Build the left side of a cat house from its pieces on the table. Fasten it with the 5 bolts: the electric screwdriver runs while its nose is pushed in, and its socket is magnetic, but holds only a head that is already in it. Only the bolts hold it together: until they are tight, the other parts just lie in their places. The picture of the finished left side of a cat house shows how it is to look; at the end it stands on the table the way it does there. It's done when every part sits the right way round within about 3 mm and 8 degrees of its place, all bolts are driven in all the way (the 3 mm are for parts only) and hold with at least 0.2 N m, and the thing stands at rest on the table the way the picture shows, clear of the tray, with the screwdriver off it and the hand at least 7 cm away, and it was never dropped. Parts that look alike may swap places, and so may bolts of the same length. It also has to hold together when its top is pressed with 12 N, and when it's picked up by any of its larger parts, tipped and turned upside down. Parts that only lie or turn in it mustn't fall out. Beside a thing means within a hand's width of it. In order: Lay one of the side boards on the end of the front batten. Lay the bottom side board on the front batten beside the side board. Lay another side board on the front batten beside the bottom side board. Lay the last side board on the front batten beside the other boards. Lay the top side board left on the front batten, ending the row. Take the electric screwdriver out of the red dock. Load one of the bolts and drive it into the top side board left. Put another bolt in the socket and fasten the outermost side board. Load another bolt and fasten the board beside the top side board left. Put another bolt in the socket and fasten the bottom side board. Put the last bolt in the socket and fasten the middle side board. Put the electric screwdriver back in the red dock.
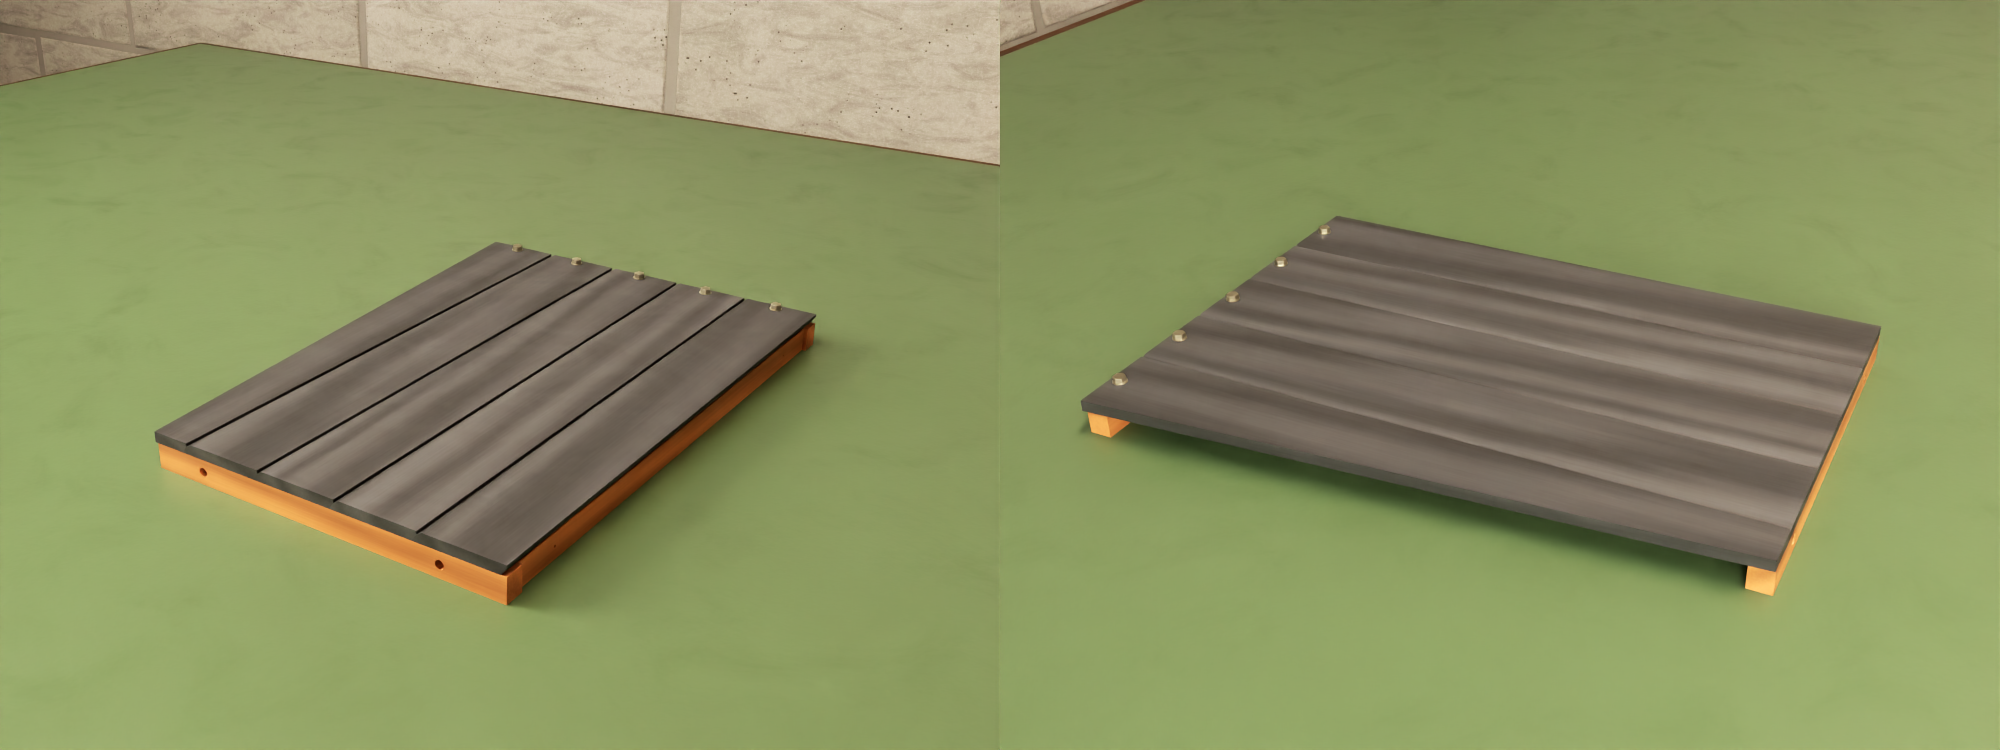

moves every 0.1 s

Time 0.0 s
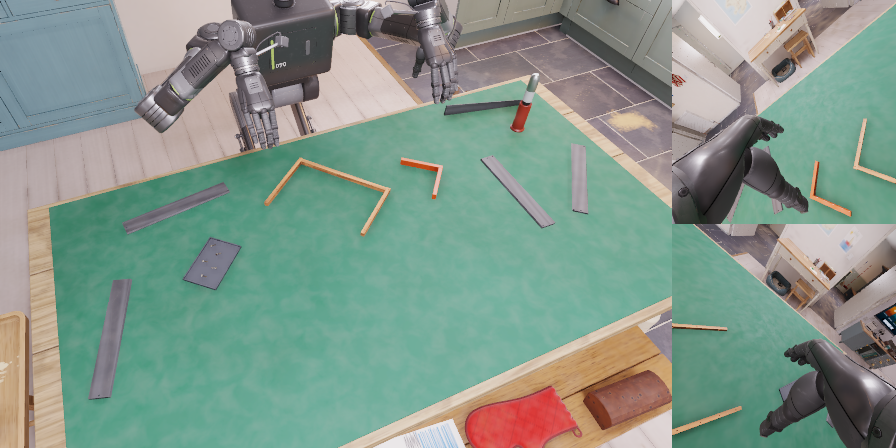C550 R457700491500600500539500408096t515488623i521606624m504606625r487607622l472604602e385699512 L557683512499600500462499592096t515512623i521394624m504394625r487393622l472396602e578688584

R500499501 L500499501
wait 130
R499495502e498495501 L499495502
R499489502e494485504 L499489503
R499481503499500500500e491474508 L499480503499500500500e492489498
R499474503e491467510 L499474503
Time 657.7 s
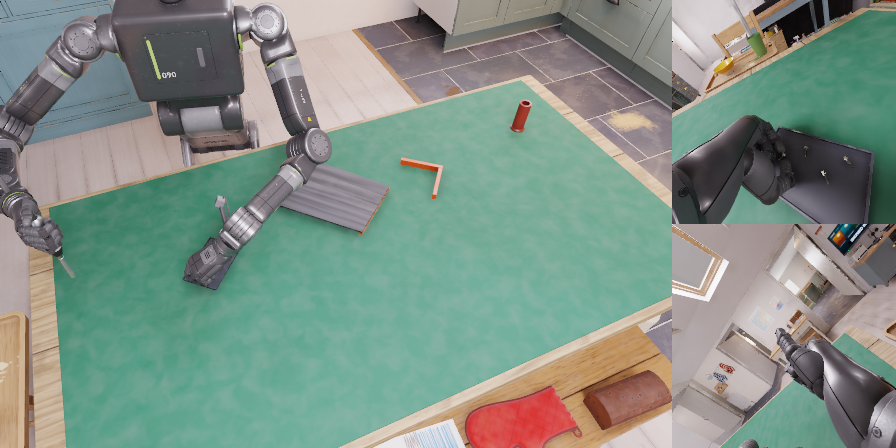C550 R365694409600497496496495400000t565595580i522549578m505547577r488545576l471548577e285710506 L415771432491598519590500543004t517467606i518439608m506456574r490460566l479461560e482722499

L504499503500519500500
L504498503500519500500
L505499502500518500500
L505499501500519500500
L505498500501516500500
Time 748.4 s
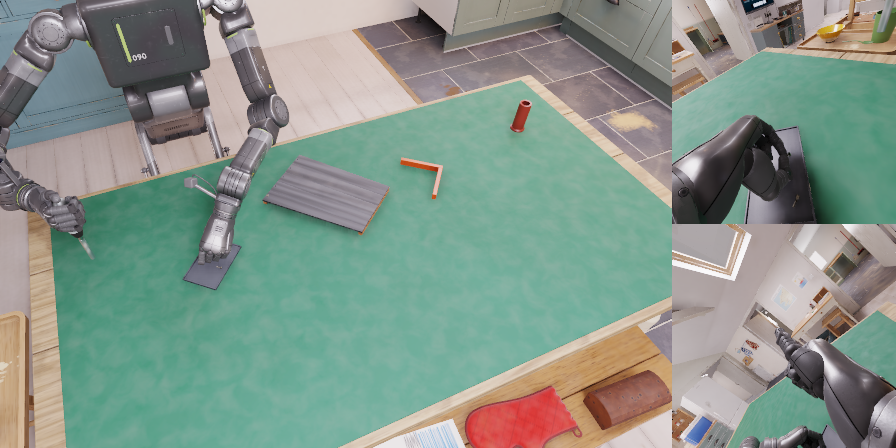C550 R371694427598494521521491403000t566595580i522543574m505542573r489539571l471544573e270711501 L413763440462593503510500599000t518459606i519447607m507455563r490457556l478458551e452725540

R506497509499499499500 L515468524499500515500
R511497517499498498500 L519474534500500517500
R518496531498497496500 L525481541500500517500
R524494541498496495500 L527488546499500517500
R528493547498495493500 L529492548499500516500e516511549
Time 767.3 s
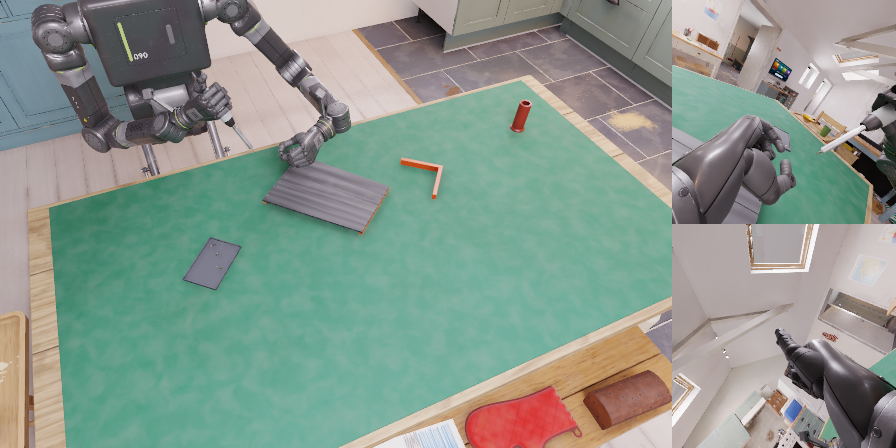C550 R431681520572457555540461417000t565595580i522543574m505541573r488538571l471544573e323745544 L459735507406529482487520597004t518467606i518439607m506457574r490460566l479461559e466730609

L499499499 B499519501
B499530501
L504501501500500500500 B499531501
B500521500
hold
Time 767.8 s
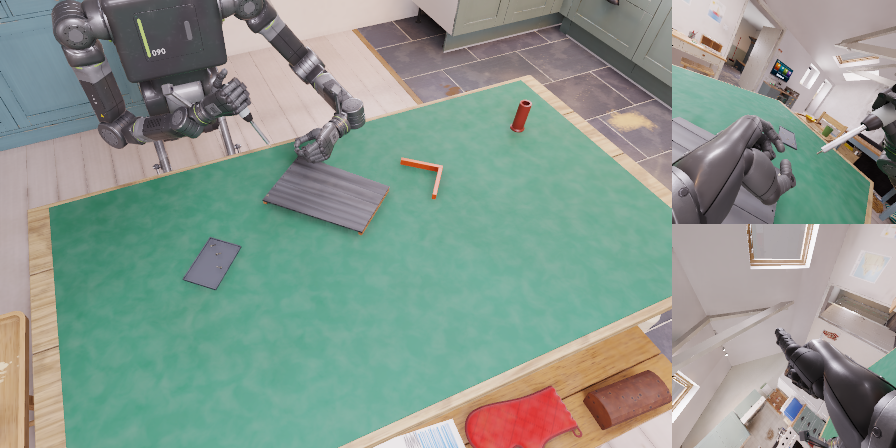C550 R444682526572458555540461417000t565595580i522543574m505541573r488538571l471544573e334745548 L471736513406529482487520597004t518467606i518439607m506457574r490460566l479461559e476730614

hold
hold
hold
hold
hold
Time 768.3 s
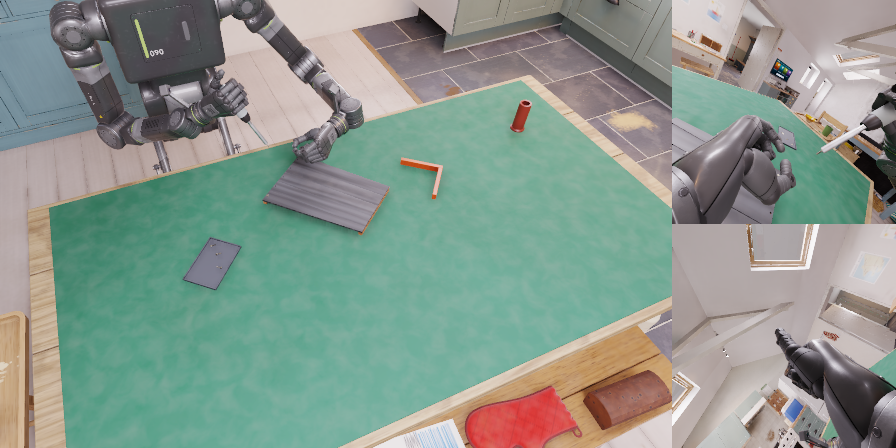C550 R442681525572457555540461417000t565595580i522543574m505541573r488538571l471544573e334745548 L469735512406529482487520597004t518467606i518439607m506457574r490460566l479461559e476730613

hold
hold
hold
hold
hold
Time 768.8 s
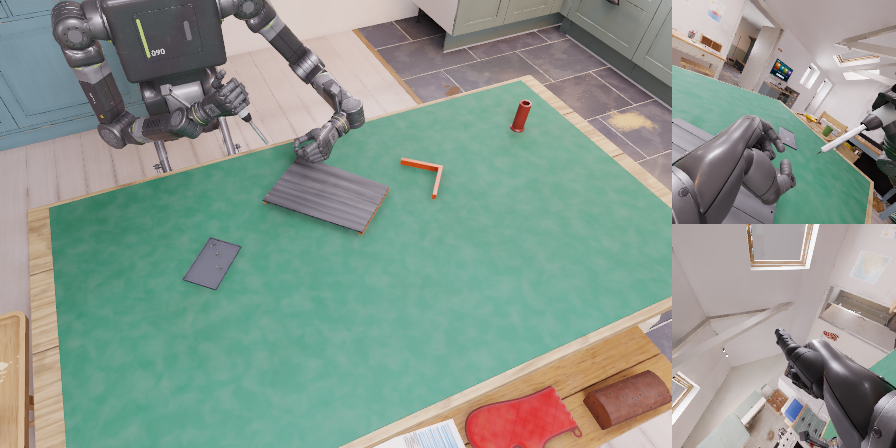C550 R442681525572457555540461417000t565595580i522543574m505541573r488538571l471544573e334745548 L469735512406529482487520597004t518467606i518439607m506457574r490460566l479461559e476730613

hold
hold
hold
hold
hold
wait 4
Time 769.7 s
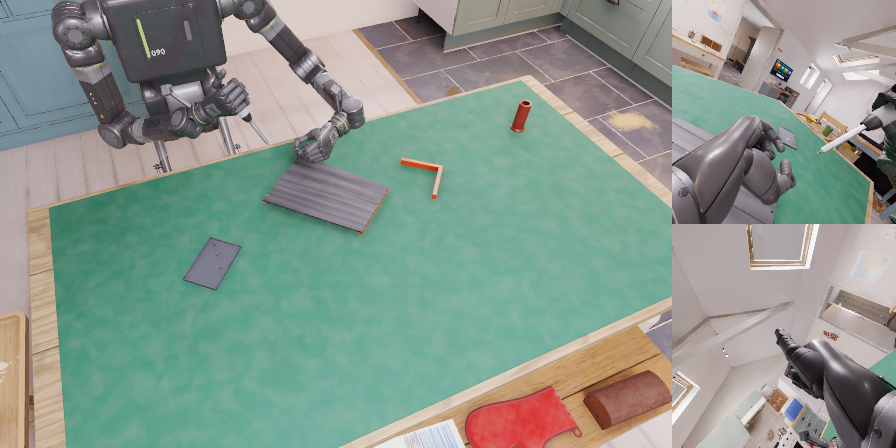C550 R442681525572457555540461417000t565595580i522543574m505541573r488538571l471544573e334745548 L469735512406529482487520597004t518467606i518439607m506457574r490460566l479461559e476730613

hold
hold
hold
hold
hold
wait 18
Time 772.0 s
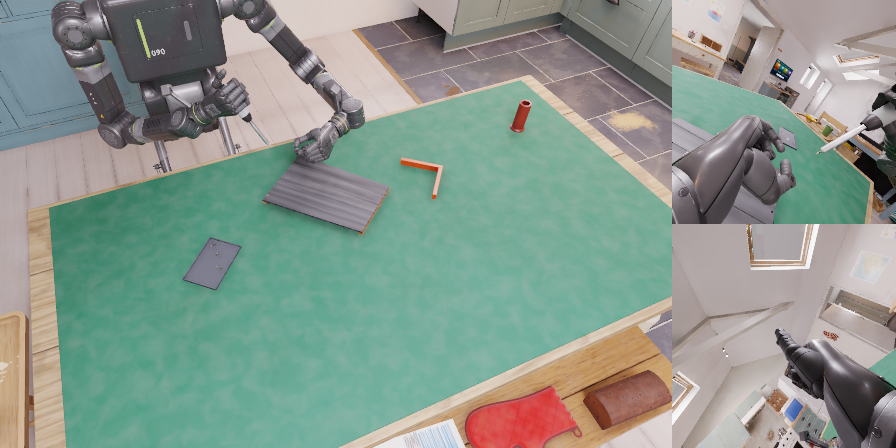C550 R442681525572457555540461417000t565595580i522543574m505541573r488538571l471544573e334745548 L469735512406529482487520597004t518467606i518439607m506457574r490460566l479461559e476730613

hold
hold
hold
hold
hold
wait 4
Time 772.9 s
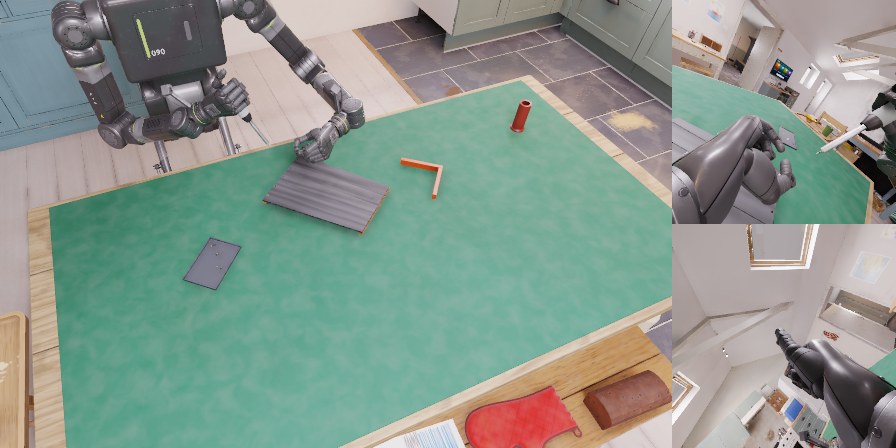C550 R442681525572457555540461417000t565595580i522543574m505541573r488538571l471544573e334745548 L469735512406529482487520597004t518467606i518439607m506457574r490460566l479461559e476730613

hold
hold
hold
hold
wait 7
R500499500 L500500499
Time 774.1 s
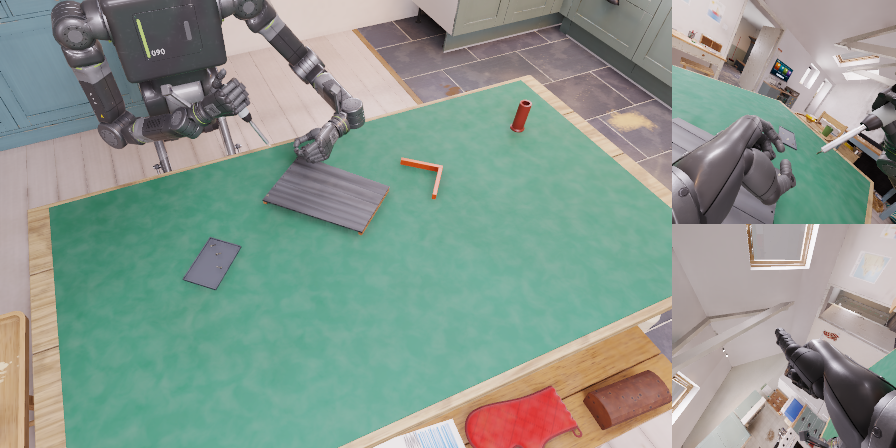C550 R442681525572457555540461417000t565595580i522543574m505541573r488538571l471544573e334745548 L469735512406529482487520597004t518467606i518439607m506457574r490460566l479461559e476730613

R505502503500499502500 L502502502500502497500
R511506507500497504500 L504505505500505493500
R521510513499495508500 L509510509500510488500
R530513517499493511500 L513514512500514484500
R537517522499492513500 L515514515500516481500
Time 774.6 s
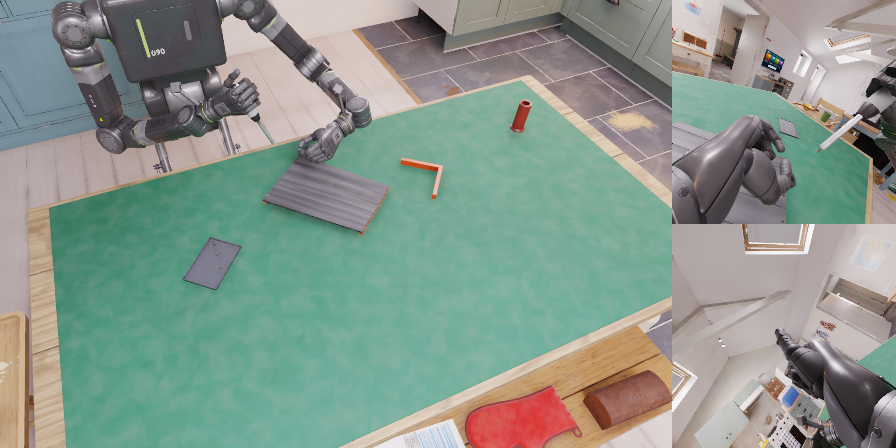C550 R450685530572464560549465420000t565595580i522543574m505541573r488538571l471544573e335744539 L473740516410543493502521598004t518467606i518439607m506457574r490460566l479461559e481727612

R540520526499491514500 L514514518500518479500
R540520527499491514500 L513515519500518478500
R539519526498491515500 L513517519500518478500
R538521525498490515500e537462435 L512518518500518479500
R535524523498490516500 L511518516500518479500
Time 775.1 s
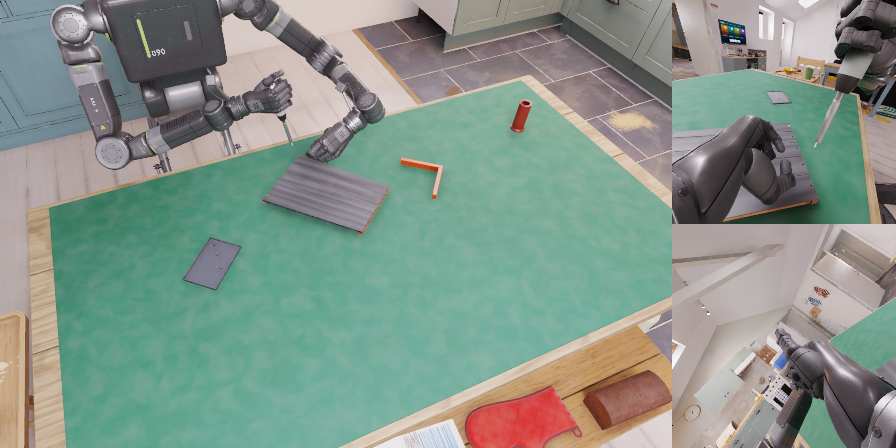C550 R470696544567481572568478430000t565595580i522543574m505541573r488538571l471544573e348733510 L480750527433572517538514591004t518467606i518439607m506457574r490460566l479461559e491720610

R528528518499491515500 L507519512500517480500
R519529512498493513500 L503519509499516481500
R510525505498495509500 L499516504499512485500
R504518502499497505500 L498511501500508490500
R501512500 L498505500500504495500
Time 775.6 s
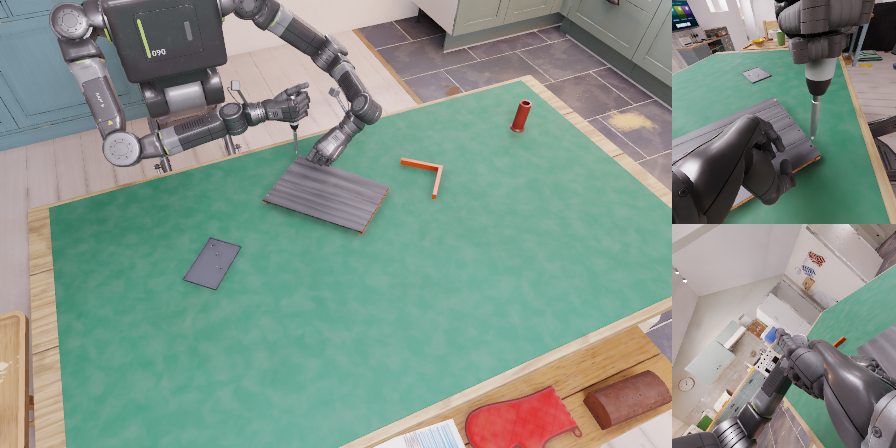C550 R479710550561493579579491439000t565595580i522543574m505541573r488538571l471544573e357725501 L483760531461587529561501579004t518467606i518439607m506457574r490460566l479461559e495717608

R500508500499500501500
R500503500 L499499500
hold
hold
hold
hold
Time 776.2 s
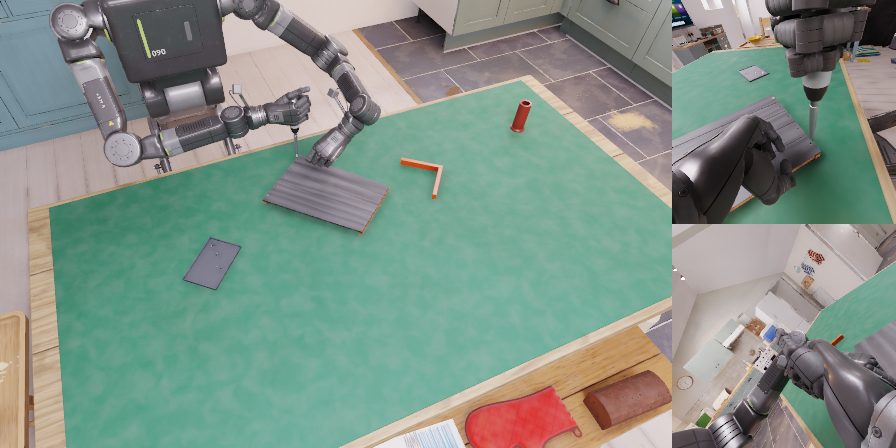C550 R480712550561494579579491439000t565595580i522543574m505541573r488538571l471544573e357726503 L483760532463588529562500579004t518467606i518439607m506457574r490460566l479461559e495717608

hold
hold
hold
hold
hold
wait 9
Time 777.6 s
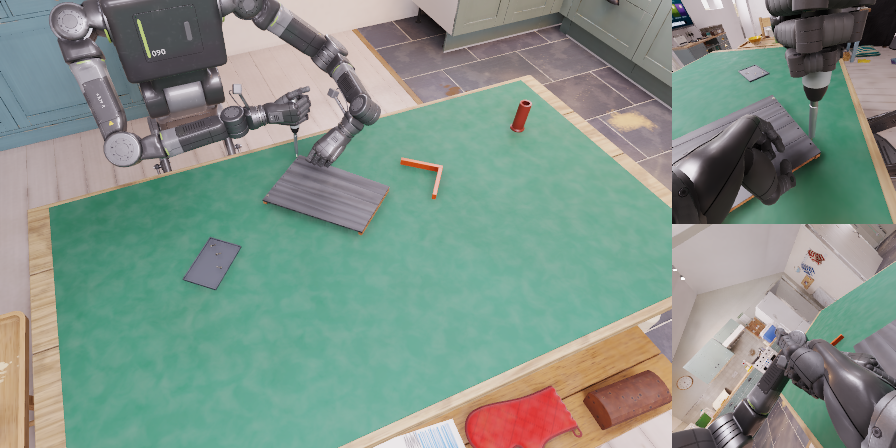C550 R480712550561494579579491439000t565595580i522543574m505541573r488538571l471544573e357726503 L483760531463588529562500579004t518467606i518439607m506457574r490460566l479461559e495717608

hold
hold
hold
hold
hold
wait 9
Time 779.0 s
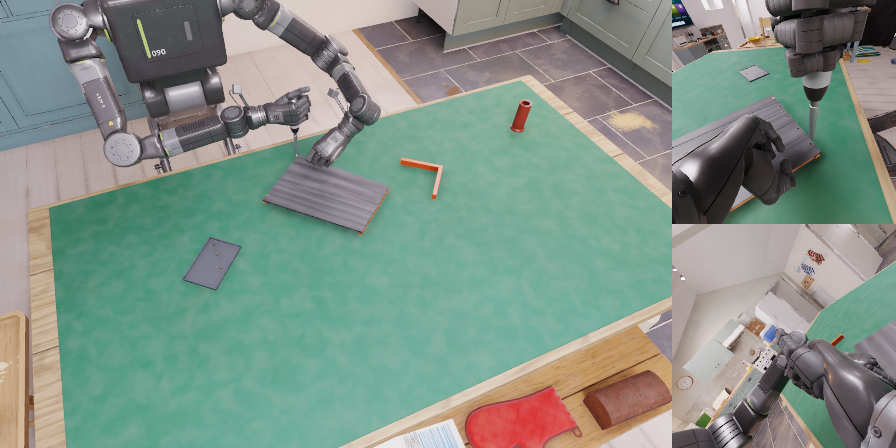C550 R480712550561494579579491439000t565595580i522543574m505541573r488538571l471544573e357726503 L483760531463588529562500579004t518467606i518439607m506457574r490460566l479461559e495717608

hold
hold
hold
hold
hold
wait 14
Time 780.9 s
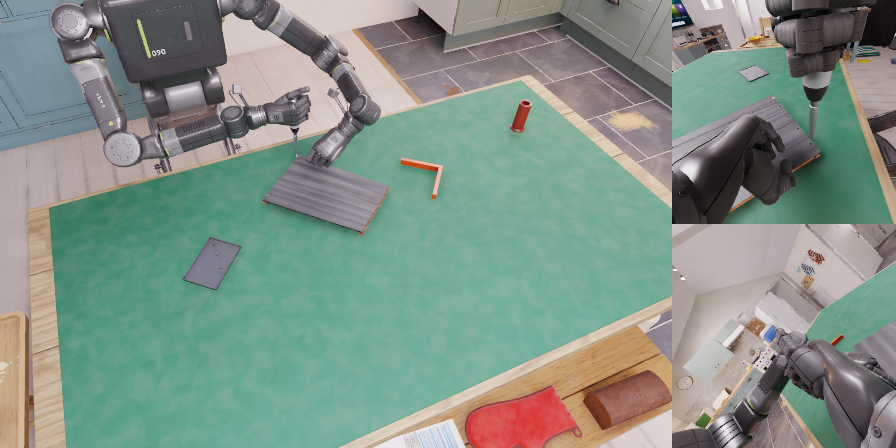C550 R480712550561494579579491439000t565595580i522543574m505541573r488538571l471544573e357726503 L483760531463588529562500579004t518467606i518439607m506457574r490460566l479461559e495717608

hold
hold
hold
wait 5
R500501500
R501503501
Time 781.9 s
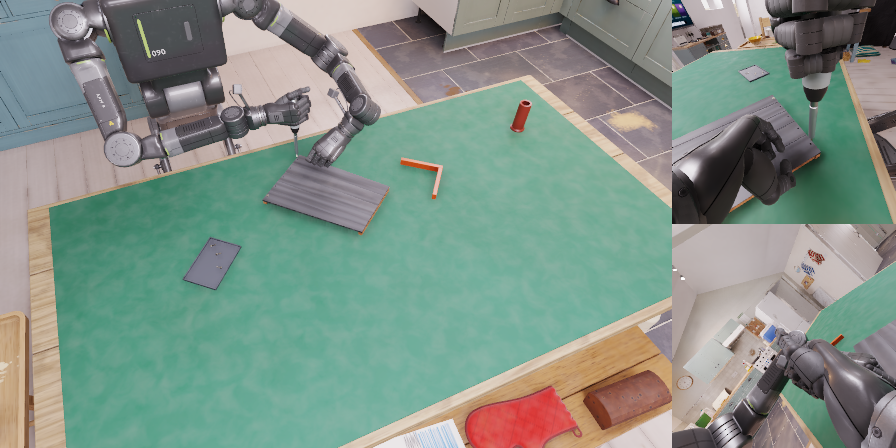C550 R480713550561494579579491439000t565595580i522543574m505541573r488538571l471544573e357726503 L483760531463588529562500579004t518467606i518439607m506457574r490460566l479461559e495717608

R501505500
R501504499
R500504499
R499504500
R499504500
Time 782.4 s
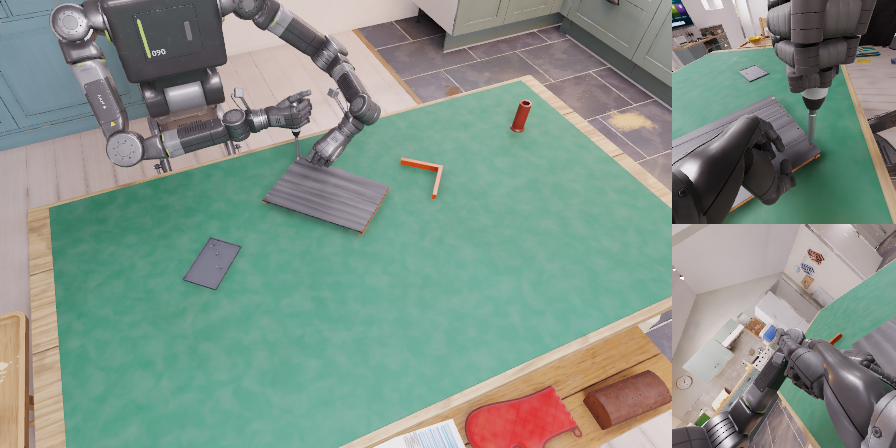C550 R481716550561494579579491439000t565595580i522543574m505541573r488538571l471544573e356729507 L483760531463588529562500579004t518467606i518439607m506457574r490460566l479461559e495717608

R499503500
hold
hold
hold
hold
hold
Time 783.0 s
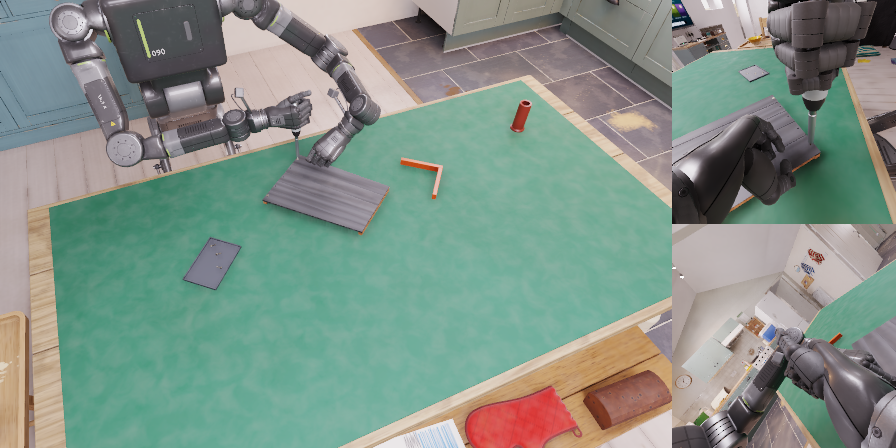C550 R481716550561495579579491439000t565595580i522543574m505541573r488538571l471544573e357729506 L483760532463588529562500579004t518467606i518439607m506457574r490460566l479461559e495717608

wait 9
R498499499
R498497499
R498497499
hold
R499500500
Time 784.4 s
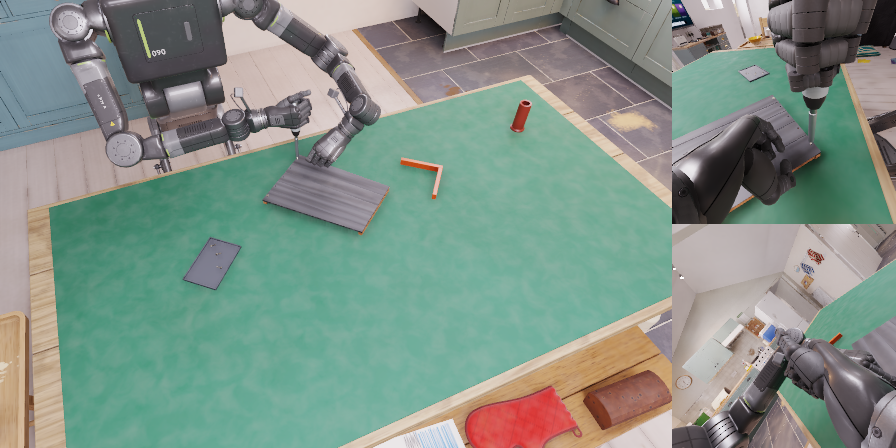C550 R480715550561494579579491439000t565595580i522543574m505541573r488538571l471544573e356728506 L483760531463588529562500579004t518467606i518439607m506457574r490460566l479461559e495717608

R499501500
R499502500
R499501499
hold
hold
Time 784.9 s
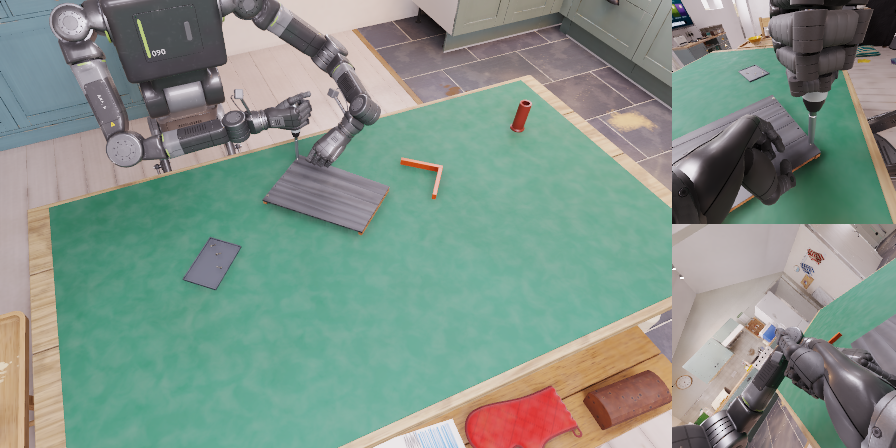C550 R480716550561494579579491439000t565595580i522543574m505541573r488538571l471544573e356730508 L483760532463588529562500579004t518467606i518439607m506457574r490460566l479461559e495717608

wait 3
Ri500501498m500501498r500501499
R499500500r500501498l500500498
R500503500r500501498
R501505500i500500495m500501494r500501495
R501506502
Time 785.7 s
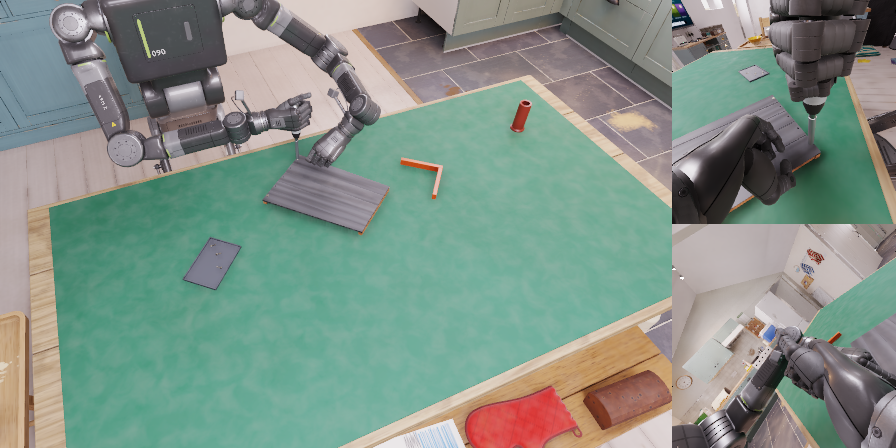C550 R481717550561494579579491439000t565595580i522543574m505541573r489538571l471544572e356731509 L483760532463588529562500579004t518467606i518439607m506457574r490460566l479461559e495717608

R500506502
R500507501r500501496
R500506500l500500499
hold
R499504500
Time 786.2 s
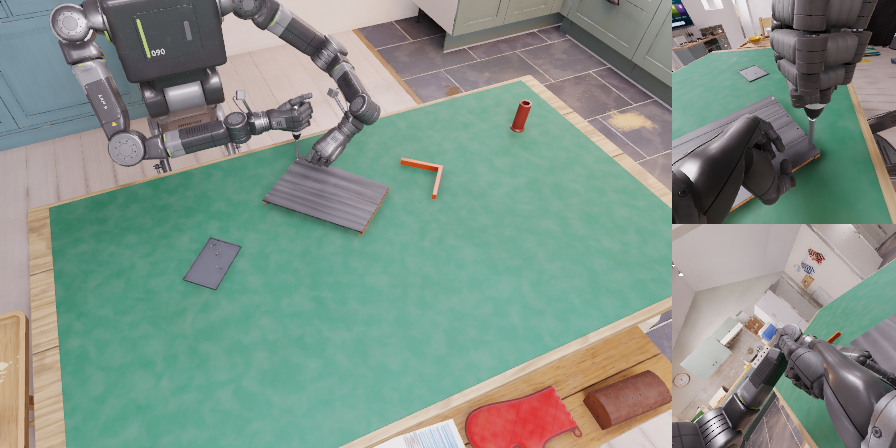C550 R481719551561496579579490439000t565595580i522542573m505541573r489538570l472543572e356730509 L483760532463588529562500579004t518467606i518439607m506457574r490460566l479461559e495717608

hold
hold
hold
R498504499
Ri500501495
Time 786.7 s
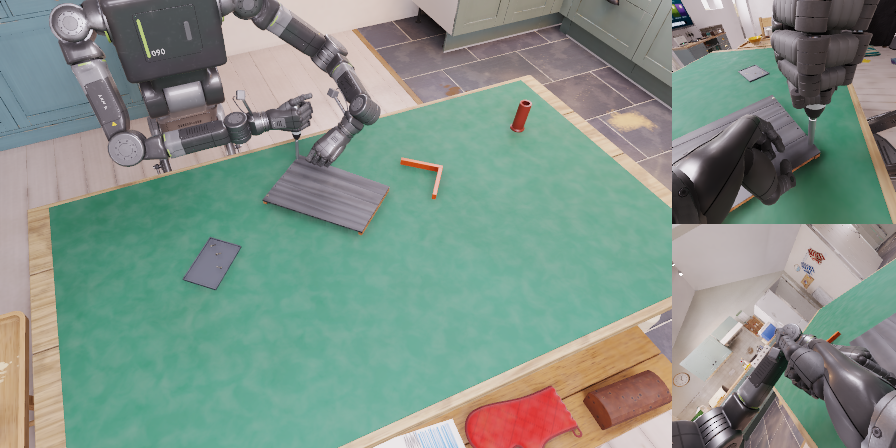C550 R481719551561496579579490439000t565595580i522542573m505541573r489538570l472543572e356730509 L483760532463588529562500579004t518467606i518439607m506457574r490460566l479461559e495717608

hold
hold
hold
R499503499
hold
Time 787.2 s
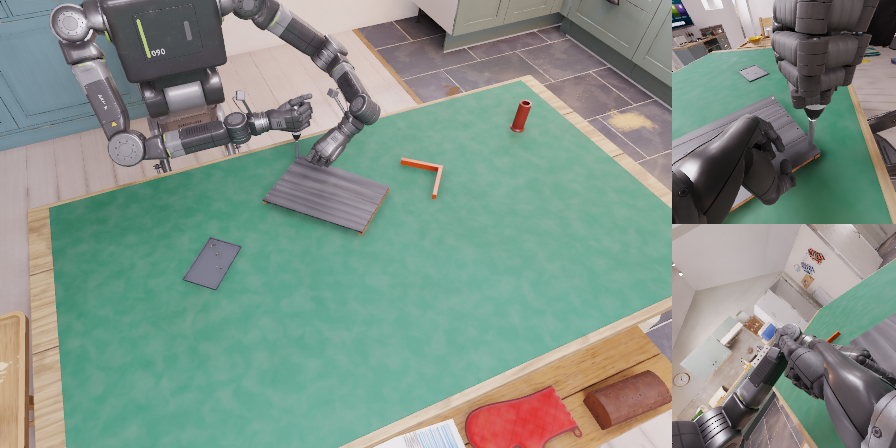C550 R481719551561496579579490439000t565595580i522542573m505541573r489538570l472543572e356731509 L483760532463588529562500579004t518467606i518439607m506457574r490460566l479461559e495717608

hold
hold
R499503500
hold
R500503500
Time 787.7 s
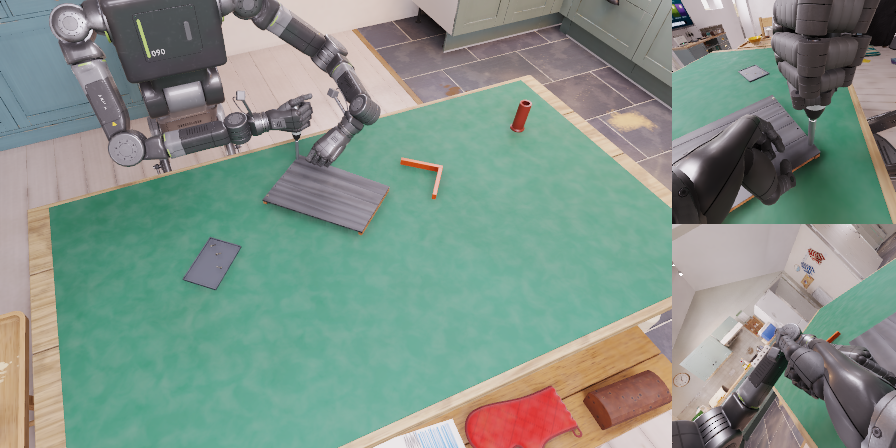C550 R481719551561496579579490439000t565595580i522542573m505541573r489538570l472543572e356731510 L483760532463588529562500579004t518467606i518439607m506457574r490460566l479461559e495717608

hold
R499503500
R499503500
hold
R499503500
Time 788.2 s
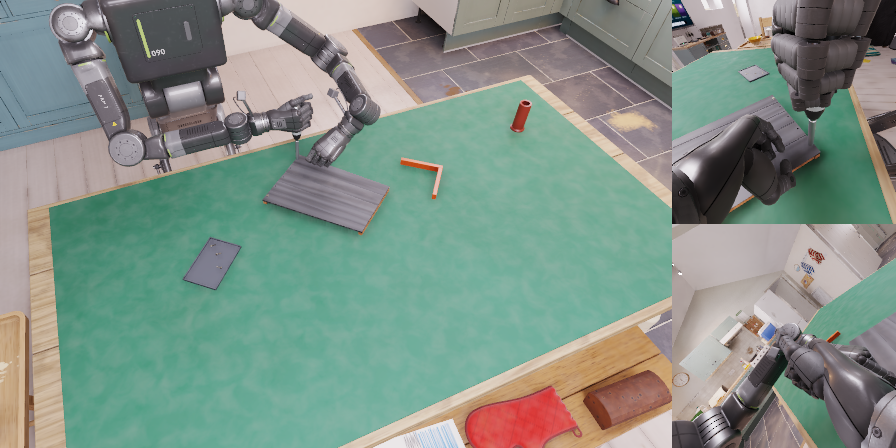C550 R481720551561497579579490439000t565595580i522542573m505541573r489538570l472543572e357731510 L483760532463588529562500579004t518467606i518439607m506457574r490460566l479461559e495717608

R499504500
hold
R499504500
hold
hold
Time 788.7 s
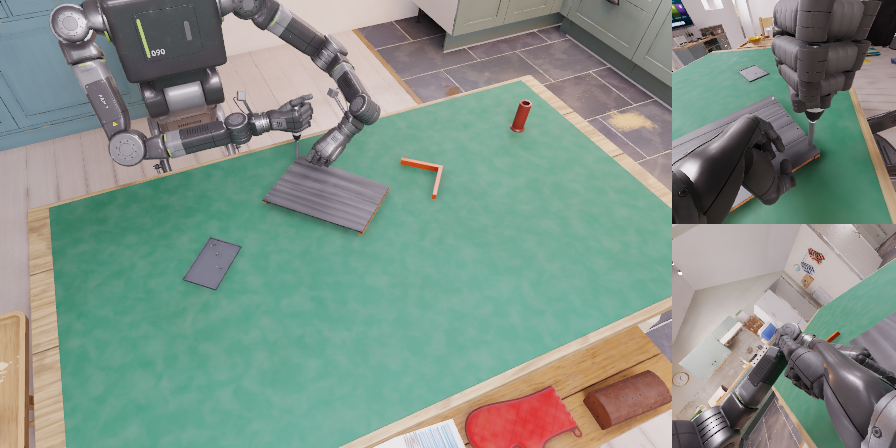C550 R481720551561497579579490439000t565595580i522542573m505541573r489538570l472543572e357731510 L483760532463588529562500579004t518467606i518439607m506457574r490460566l479461559e495717608

hold
R498503500
hold
hold
hold
